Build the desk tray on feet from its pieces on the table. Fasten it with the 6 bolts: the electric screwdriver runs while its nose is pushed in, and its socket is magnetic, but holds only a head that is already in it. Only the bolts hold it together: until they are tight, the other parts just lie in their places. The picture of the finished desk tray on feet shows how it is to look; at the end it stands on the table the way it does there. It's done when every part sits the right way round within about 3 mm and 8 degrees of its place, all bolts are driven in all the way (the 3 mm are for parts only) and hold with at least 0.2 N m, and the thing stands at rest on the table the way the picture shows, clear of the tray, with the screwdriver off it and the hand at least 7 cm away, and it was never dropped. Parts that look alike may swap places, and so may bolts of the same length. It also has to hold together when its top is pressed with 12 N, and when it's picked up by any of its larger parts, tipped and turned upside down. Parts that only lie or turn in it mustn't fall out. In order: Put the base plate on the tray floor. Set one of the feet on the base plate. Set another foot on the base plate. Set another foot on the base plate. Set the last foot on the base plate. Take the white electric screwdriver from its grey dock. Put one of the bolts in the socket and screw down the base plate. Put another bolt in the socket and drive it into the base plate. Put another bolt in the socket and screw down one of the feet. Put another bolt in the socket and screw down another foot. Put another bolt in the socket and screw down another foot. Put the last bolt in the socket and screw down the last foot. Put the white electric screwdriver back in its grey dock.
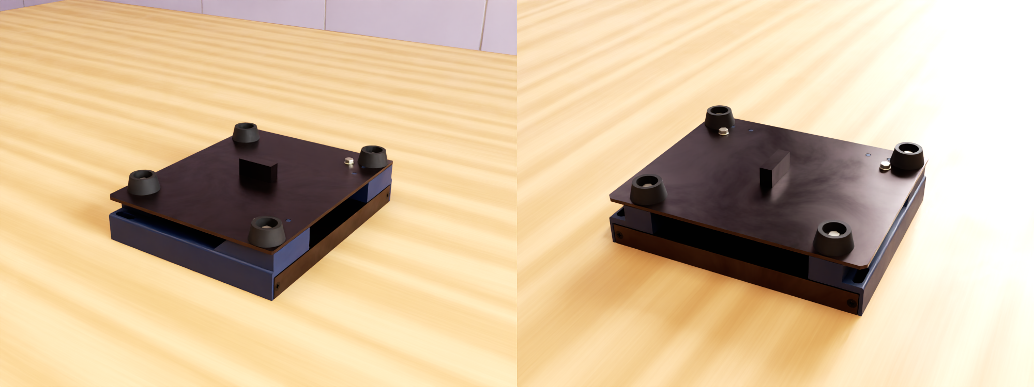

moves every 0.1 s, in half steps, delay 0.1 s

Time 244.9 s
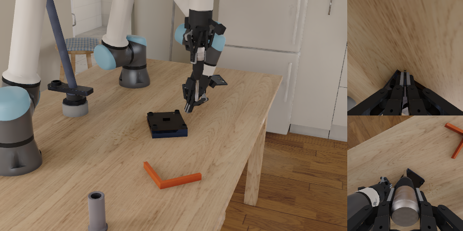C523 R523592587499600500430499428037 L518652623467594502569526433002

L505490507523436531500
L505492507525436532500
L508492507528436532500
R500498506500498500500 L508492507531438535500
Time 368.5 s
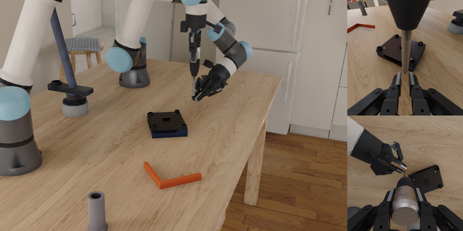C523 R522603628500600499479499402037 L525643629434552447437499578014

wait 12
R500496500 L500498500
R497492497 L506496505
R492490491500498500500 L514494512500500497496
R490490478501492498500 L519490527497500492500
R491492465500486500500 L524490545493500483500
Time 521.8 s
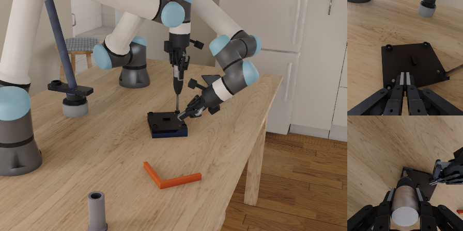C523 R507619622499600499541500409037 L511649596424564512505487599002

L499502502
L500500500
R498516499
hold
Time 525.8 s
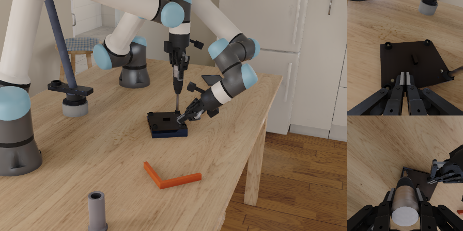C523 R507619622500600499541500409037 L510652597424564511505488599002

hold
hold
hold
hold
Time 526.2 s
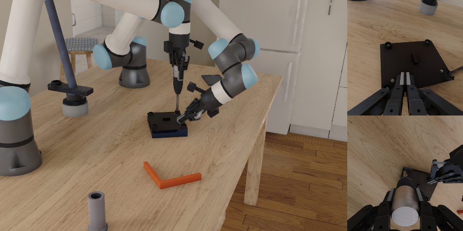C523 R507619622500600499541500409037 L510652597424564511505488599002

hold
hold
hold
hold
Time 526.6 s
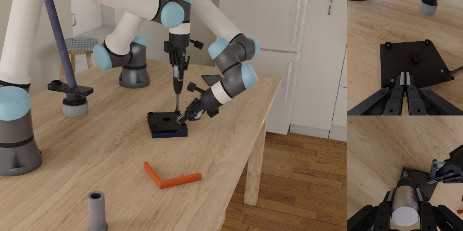C523 R507619622500600499541500409037 L510652597424564511505488599002

hold
hold
hold
hold
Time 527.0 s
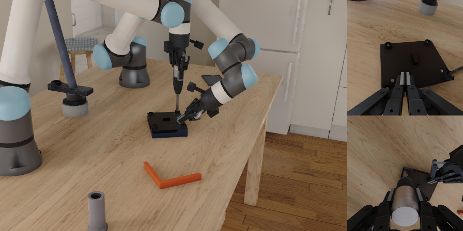C523 R507619622500600499541500409037 L510652597424564511505488599002

hold
hold
hold
R500514500
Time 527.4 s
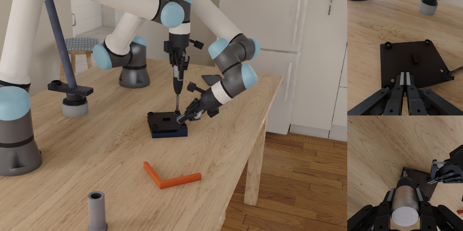C523 R507619622500600499541500409037 L510652597424564511505488599002

R500508500
R500498500
R498484499
R498472496
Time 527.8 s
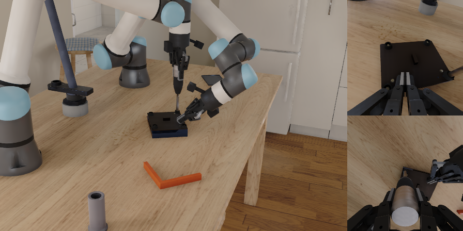C523 R507618622500600499541500409037 L510652597424564511505488599002

R495458488500504500500
R491450474500508500500 L500504500
R486448458500510500500 L502498501
R483448443500514500500 L504490501
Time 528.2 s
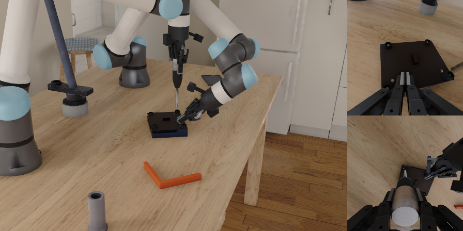C523 R506610619500600500539500408037 L510652596424563512505488599002

R478452428500518500500 L507478501500500497500
R476454415500522500500 L512468505498502496540
R477454414500522500500 L517462517495504493540
R479454415499522502500 L521464531494508489540
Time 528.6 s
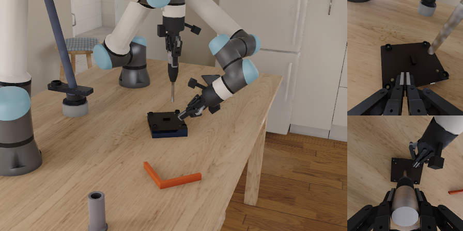C523 R501600604501600501526500403037 L512647597425565512505488599007

R479454412499522502500 L520466544492510485522
R477458411497522500500 L521470555490512481500
R477466411497524500500 L523470565489514477500
R476478410499524502500 L523470568490516475500
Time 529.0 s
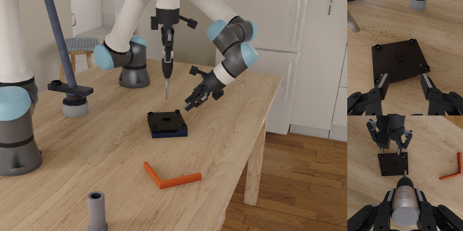C523 R496591585501600501509500400037 L516640606433573512511494599060

R473490407499524502500 L523470565491516474500
R471498403497524500500 L523470565493514475500
R471502400497526500500 L523468565494514473500
R471504403499526502500 L524468566494514473500
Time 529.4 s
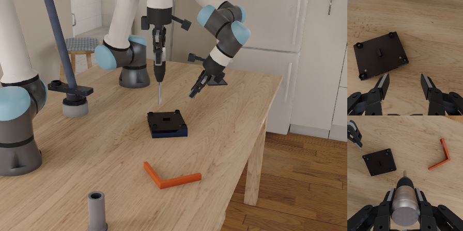C523 R490588564501600500491500400037 L522633621449585512521498598060

R468502403499524502500 L523468568497514473500
R468502403497524500500 L521472564498512475500
R471502403497526500500 L518478553500510479500
R472504401497526500500 L514484539500508484500
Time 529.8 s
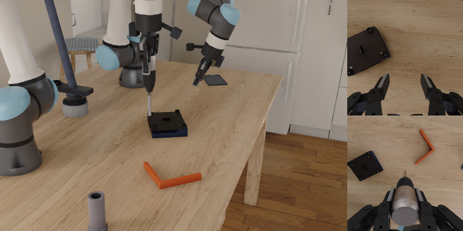C523 R483589543501600500472501404037 L527627636467594513530497595060

R472504404497524500500 L509490524501506490500
R471504406499524502500 L504494511
R471502403499526502500
R471502400499526502500 L500500500501500498500
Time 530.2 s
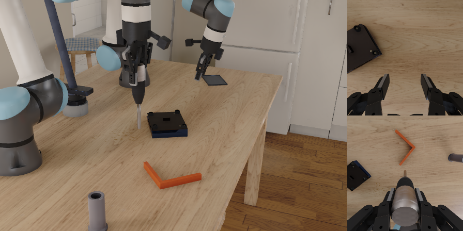C523 R477590522501600500454501411037 L529624642475596514533495594060

R472500401497526500500 L500500500
R471502403497524500500
R472502404499524502500
R474502403499526502500
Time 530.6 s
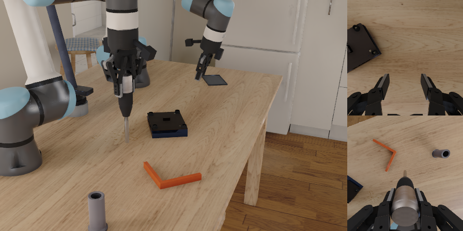C523 R470591500501600500438500422037 L529624642476596514533495594060

R474502403499526502500
R473502400497526500500
R474504403497524500500
R476506410499522502500
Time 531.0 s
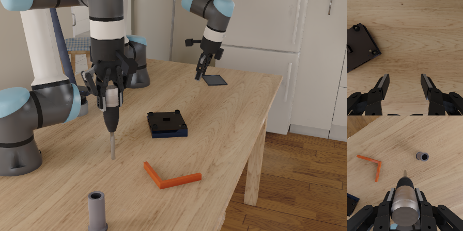C523 R464592479501600500424500435037 L529624642476596514533495594060

R477510416499522502500
R481516430499518502500
R486526453499512502500
R491532474
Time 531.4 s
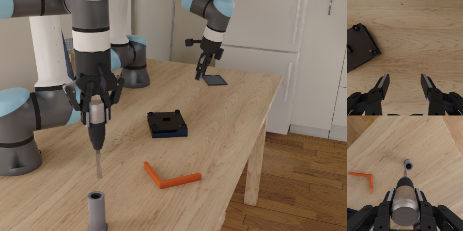C523 R459595461500600500414500448037 L529624642476596514533495594060

R496534489498502499500
R501534496
R502536501
R502538501
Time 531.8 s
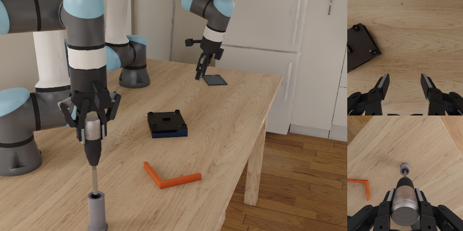C523 R458602457500600499413500451037 L529624642476596514533494594060

R500546500
R500552500
R500550500
R500542500
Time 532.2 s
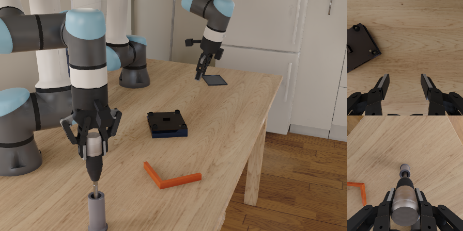C523 R458613457500600499413500451037 L529624642476596514533494594060

R499530502
R499516502
R500504500
hold
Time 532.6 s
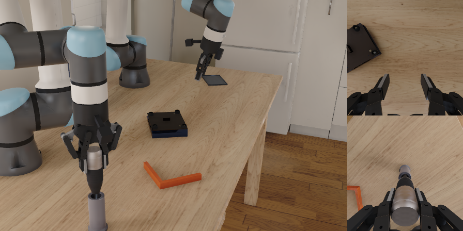C523 R458620457500600499413500451037 L529624642476596514533494594060

R500498500
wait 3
R500500500
R500504500
R500506500
R500508500
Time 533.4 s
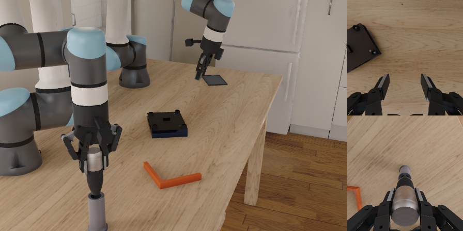C523 R458621457500600499413500451037 L529624642476596514533494594060

R500508500
R500510500
R500510500
R500508500
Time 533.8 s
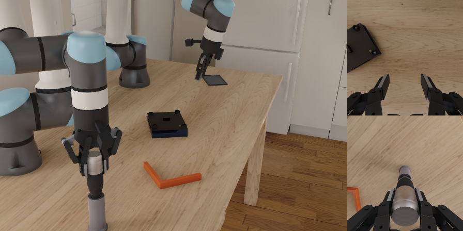C523 R458623457500600499413500451037 L529624642476596514533494594060

R500508500
R500506500499500502500
R501504498
R500498500500500500500
